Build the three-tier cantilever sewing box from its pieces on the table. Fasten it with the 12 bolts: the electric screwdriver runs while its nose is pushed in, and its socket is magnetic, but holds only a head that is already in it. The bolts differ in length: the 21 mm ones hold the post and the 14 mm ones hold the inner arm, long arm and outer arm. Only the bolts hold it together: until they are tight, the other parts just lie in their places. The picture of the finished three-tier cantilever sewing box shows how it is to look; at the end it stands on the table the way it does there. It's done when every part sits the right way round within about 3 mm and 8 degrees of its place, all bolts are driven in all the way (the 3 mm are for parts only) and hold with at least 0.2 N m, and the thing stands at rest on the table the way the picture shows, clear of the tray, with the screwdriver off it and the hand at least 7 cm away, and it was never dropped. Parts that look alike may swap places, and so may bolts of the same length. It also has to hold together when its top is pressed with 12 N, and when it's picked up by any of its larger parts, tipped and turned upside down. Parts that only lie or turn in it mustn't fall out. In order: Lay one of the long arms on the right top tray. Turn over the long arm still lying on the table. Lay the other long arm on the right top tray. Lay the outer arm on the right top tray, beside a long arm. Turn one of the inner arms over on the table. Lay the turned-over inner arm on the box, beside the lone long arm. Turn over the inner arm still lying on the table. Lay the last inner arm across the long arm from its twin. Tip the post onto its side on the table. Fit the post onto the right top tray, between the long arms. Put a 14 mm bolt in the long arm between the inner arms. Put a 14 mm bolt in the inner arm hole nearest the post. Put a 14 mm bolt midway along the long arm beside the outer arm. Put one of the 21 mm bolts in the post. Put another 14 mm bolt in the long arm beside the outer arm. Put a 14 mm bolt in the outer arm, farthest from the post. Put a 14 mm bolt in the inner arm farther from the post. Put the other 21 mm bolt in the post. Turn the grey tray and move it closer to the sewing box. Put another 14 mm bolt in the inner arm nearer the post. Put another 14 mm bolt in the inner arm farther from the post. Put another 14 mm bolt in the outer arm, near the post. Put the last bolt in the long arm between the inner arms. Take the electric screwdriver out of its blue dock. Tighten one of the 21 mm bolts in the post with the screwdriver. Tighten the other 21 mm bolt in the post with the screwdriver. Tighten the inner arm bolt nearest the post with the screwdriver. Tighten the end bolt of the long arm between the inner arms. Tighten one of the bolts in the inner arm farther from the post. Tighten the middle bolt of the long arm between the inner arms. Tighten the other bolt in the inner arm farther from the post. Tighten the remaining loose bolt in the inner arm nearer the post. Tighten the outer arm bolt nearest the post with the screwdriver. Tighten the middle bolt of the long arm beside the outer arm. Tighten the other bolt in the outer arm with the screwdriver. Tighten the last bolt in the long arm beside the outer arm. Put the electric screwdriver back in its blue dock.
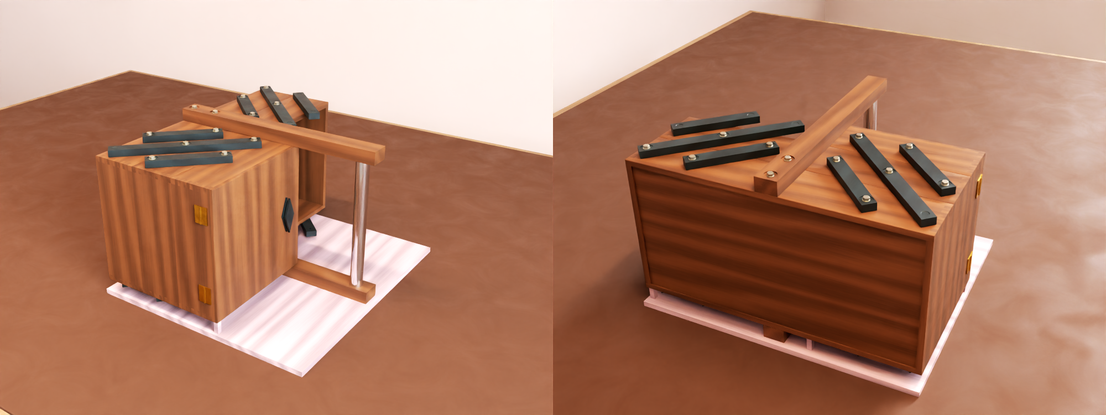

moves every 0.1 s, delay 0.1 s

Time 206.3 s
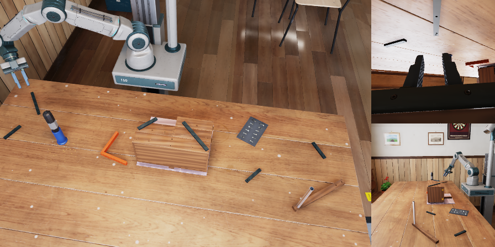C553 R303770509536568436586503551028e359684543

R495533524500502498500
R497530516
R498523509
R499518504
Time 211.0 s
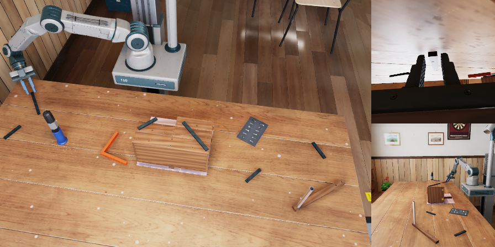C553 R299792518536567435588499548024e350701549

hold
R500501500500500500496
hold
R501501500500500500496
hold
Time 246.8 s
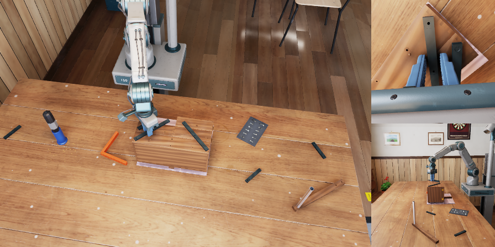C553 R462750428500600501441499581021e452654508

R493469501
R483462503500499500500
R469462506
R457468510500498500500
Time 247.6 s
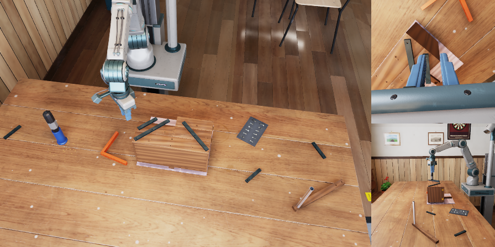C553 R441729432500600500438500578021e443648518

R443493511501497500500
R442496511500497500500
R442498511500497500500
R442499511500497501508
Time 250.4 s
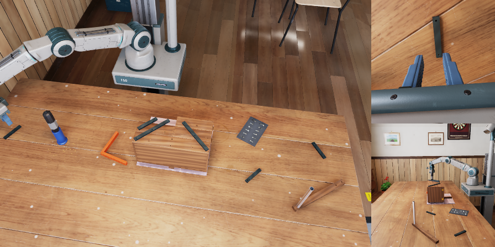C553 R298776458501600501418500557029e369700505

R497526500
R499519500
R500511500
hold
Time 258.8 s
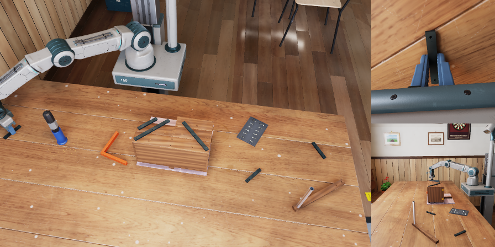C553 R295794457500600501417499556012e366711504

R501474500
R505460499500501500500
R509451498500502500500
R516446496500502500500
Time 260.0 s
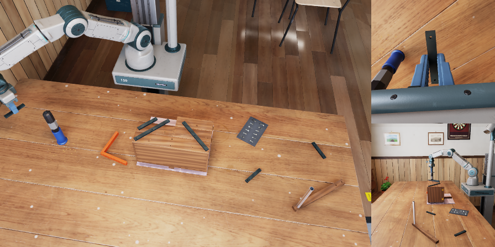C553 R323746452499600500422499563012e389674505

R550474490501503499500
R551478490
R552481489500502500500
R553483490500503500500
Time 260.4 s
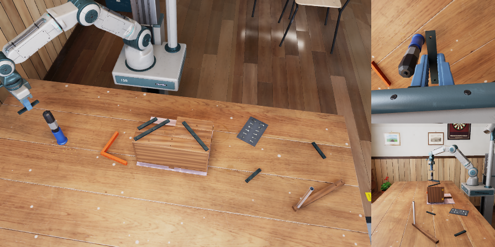C553 R343736448500600501424499565012e403662508

R554484490500503499500
R555487489500503499500
R555489488500503500500
R556490487500503500500
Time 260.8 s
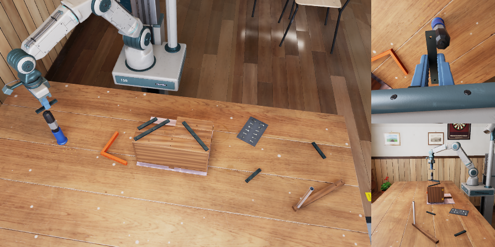C553 R365731444500600500427500569012e416654512

R556491487500503500500
R556493488500503499500
R556495489
R556497488501502499500
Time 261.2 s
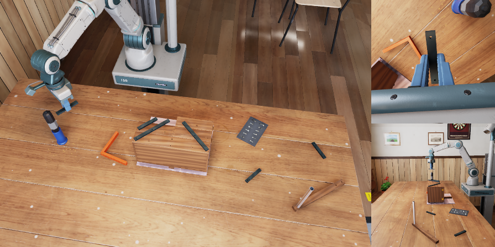C553 R388727439500600500430500572012e426650516

R556499488501503500500
R556500488500503500500
R556500489500503500500
R556502489500503499500
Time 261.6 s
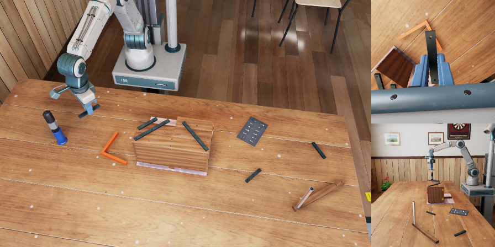C553 R410727435499600501433499574012e434648517

R556504488500503499500
R555505488
R555506488500502500500
R556508488500503500500
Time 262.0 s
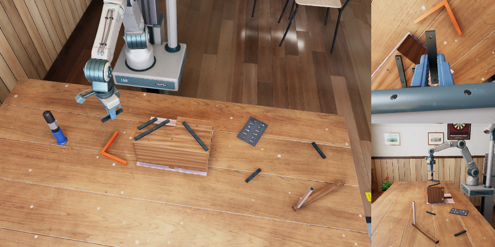C553 R433728430500600501436499576012e441649516

R557510488500503500500
R555513489499503500500
R551516489499503499500
R545519490
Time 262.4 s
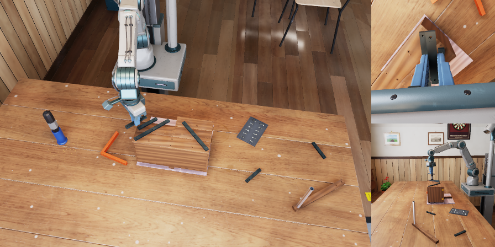C553 R455733426500600501439499579012e449651512

R538521492500501500500
R529523494
R520521496
R510517498
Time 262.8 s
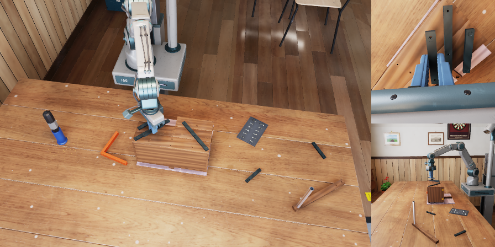C553 R470742423500600501440499580012e455656507

R505513499
R502507500
hold
hold
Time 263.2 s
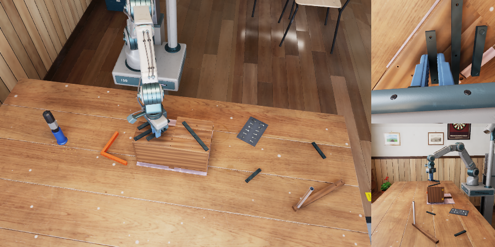C553 R472746422500600500440500580012e457658505

hold
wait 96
R500503500
R500507500
R500510501501501499500
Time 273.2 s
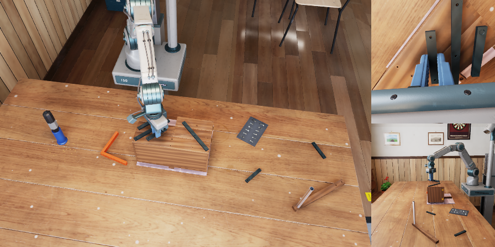C553 R472747423500600500440500580012e457658505

R500508501
R500506500
R500505500
R500504500
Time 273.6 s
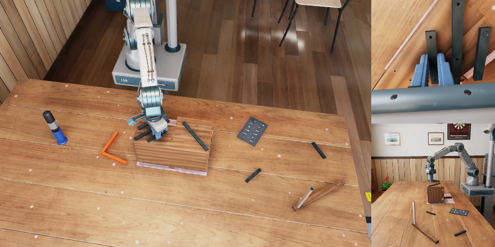C553 R472750423501600501441499581012e457659504

hold
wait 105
R500500500
R500499500500500500514
R500499500500500500509
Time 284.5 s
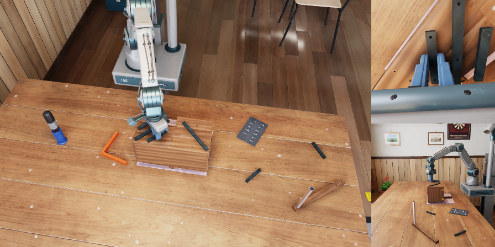C553 R472750423500600501441499581012e457659504

hold
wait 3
R499498500
R500489500
R500478500
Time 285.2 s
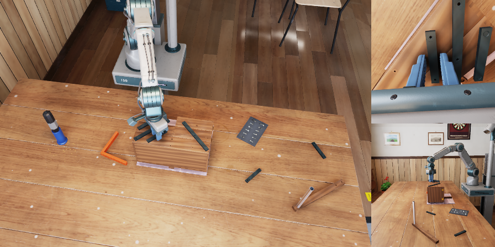C553 R472750423500600501441499581021e457659504

R502469502
R503467507
R511467519
R519470533
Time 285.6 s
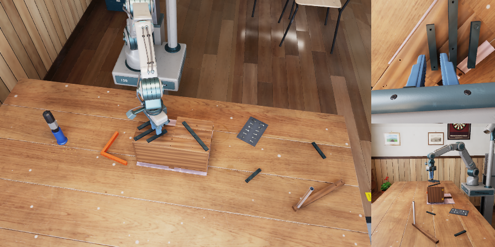C553 R472739424500600501441500581021e456656507

R525474543
R526480547
R528484549
R529487550
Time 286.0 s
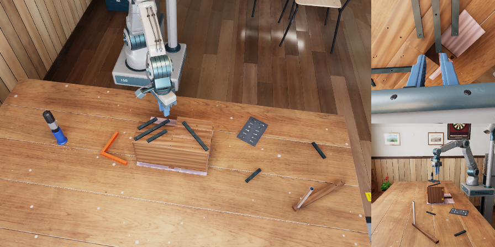C553 R481729439500600500441500581021e456648521

R530489550
R528492549
R527495546
R523498541500500500500
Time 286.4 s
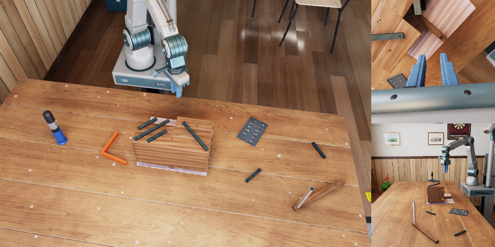C553 R493724459500600500441500581021e454642536

R520502534
R516505528
R511508519
R506508511
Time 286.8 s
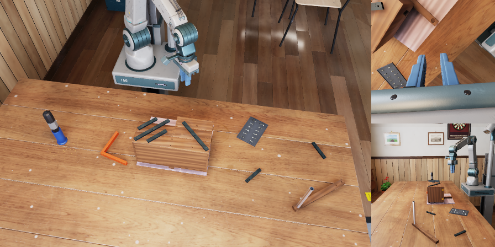C553 R501724474500600500441500581021e452640544

R502506504
hold
hold
hold
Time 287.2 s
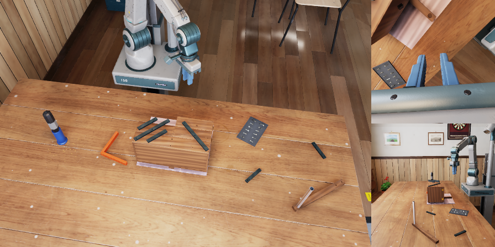C553 R502727477500600500441500581021e452639544

hold
R500497500
R500490500e501490500
R500482500e501480500
R500476500e501473500
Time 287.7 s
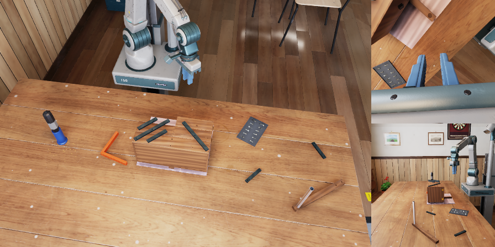C553 R502725477500600500441500581021e452639545

R499475500e501474500
R500478500e500477500
R500485500
hold
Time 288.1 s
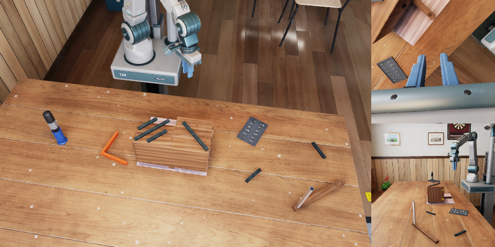C553 R502715477500600500441500581021e452628545

hold
hold
hold
hold
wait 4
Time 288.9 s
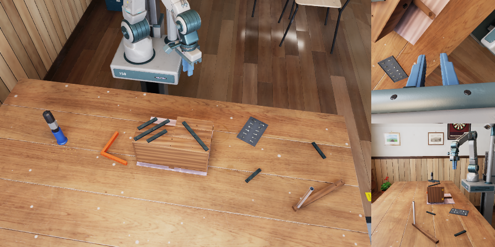C553 R502714477500600500441500581021e452627545

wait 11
B498500503
R503500502500499500500 B493500511
R509499506500497500500 B484500525
R517499512500495500500 B475499541
R522499516500494501500 B466498555
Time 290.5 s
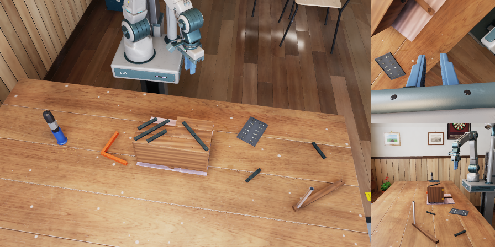C553 R506714481500600501437500578021e454627548

R522500518500493501500 B459498565
R519500517499494500500 B454497571
R514500514500496499500 B450497576
R510499511500497499500 B449496581
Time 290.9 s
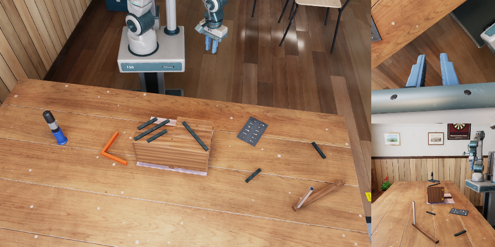C553 R530714517499600500420499559021e461628566

R506500508500497500500 B448496580
R503499505 B450496578
R499500499500500500500 B454497570
R495500493500502500500 B459497562
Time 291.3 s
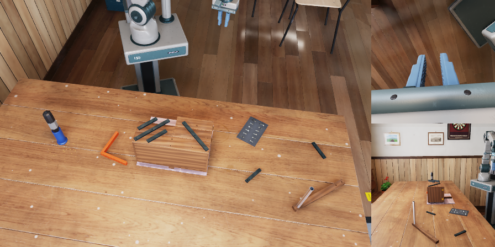C553 R545714569500600500406500534021e465628598

R493500486500504500500 B466498552
R491500483500504500500 B474499540
R491500479501505500500 B483499525
R490501474501506500500 B492499513
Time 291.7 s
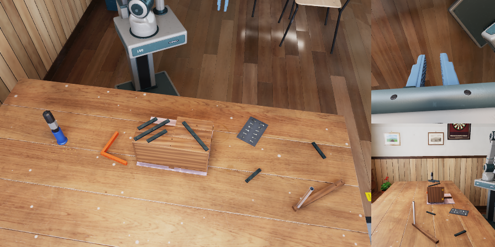C553 R544714590500600499403500525021e462628609

R490500476500506500500 B503499509
R493500485500504500500 B515500518
R500500499500500500500 B527500535
R507500514500496500500 B537501553
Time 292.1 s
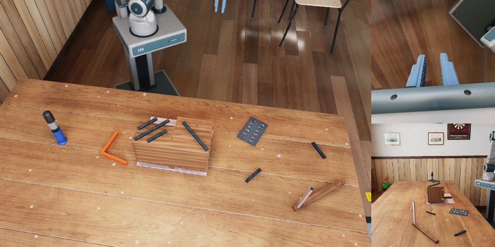C553 R542714585500600500404500529021e461627609

R508500524500493500500 B546502564
R506500525500493500500 B554503575
R504500521500494500500 B559504580
R503500516500496500500 B562505584
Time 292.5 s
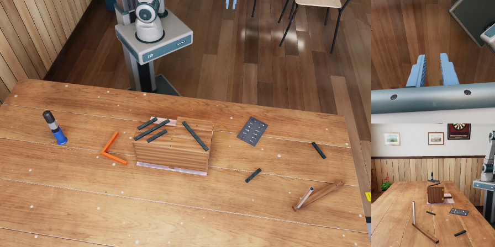C553 R557714595500600500400500507021e473627600

R501500511500497500500 B562505584
R500500506 B560505580
R500500499500500500500 B555505573
R501500494500502500500 B549504564
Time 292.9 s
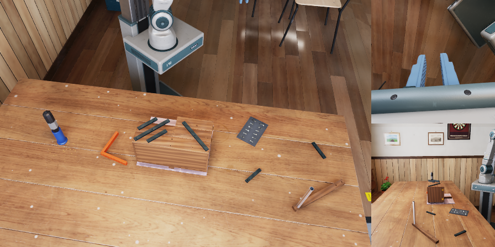C553 R575714608500600500402500480021e492628590

R502500488500504500500 B540503552
R504500482500505500500 B530502537
R505500478500506500500 B518501522
R505499475500507500500 B509501506
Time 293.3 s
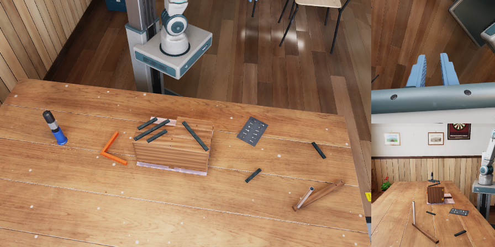C553 R587714611500600500405500468021e507628584

R505499472500507500500 B508501492
R504500471500507500500 B515501479
R505501472500507500500 B527500465
R505501472500507500500 B538499450
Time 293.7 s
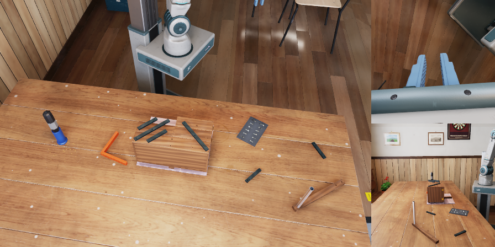C553 R592714598500600500402500478021e510627580

R503500472500507500500 B547498439
R501500474500506500500 B554497430
R499499478500506500500 B560496423
R499500482500505500500 B564495417
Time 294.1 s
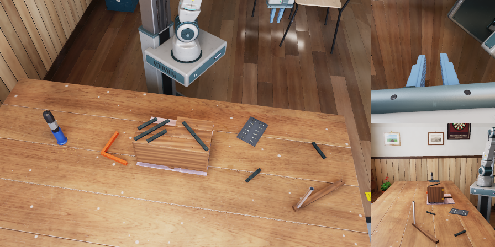C553 R607714560500600500400500502021e523627562

R498500486500504500500 B567495414
R498500491 B568494414
R498499495 B568494415
R499500498 B565495419
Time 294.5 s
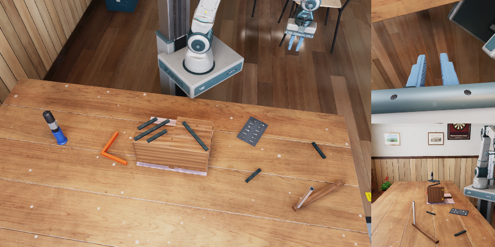C553 R618714509500600500405500530021e538627535

R500500503500499500500 B560495427
R502500509500498500500 B553496435
R504499512500497500500 B545497444
R507499514500496500500 B536498458
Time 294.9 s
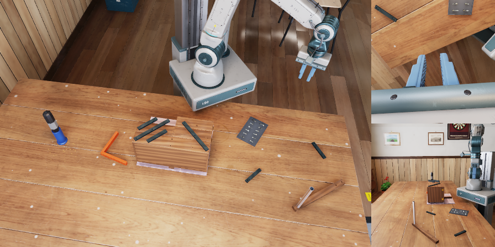C553 R619714466500600500413499549021e546627508

R510499518500495500500 B526498470
R512500520500494500500 B516499482
R512500521499494500500
R512499520499494500500
